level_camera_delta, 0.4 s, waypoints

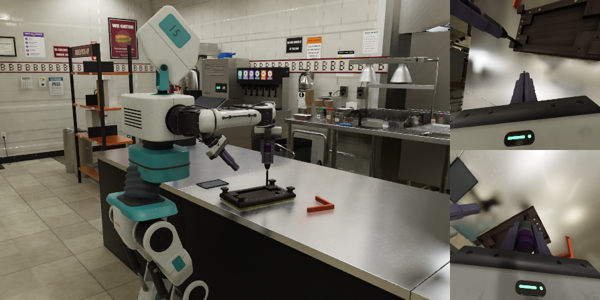R 208 427 1815, 0 100 0, 99 0 -14, 33. L 55 473 1859, 66 75 8, -49 50 -72, 2. Base. Camera 588, 0 20 98, 100 0 0

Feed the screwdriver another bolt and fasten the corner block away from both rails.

R499488499500499501467 L500500500500500500498 B500500500
